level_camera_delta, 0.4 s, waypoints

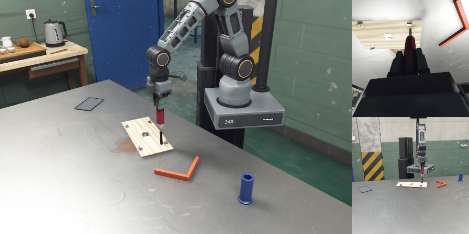R -70 518 1092, 0 100 0, 56 0 -83, 28. Base. Camera 1477, -1 47 88, 100 2 0

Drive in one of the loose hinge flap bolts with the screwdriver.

R500490500500500500472 B500500500
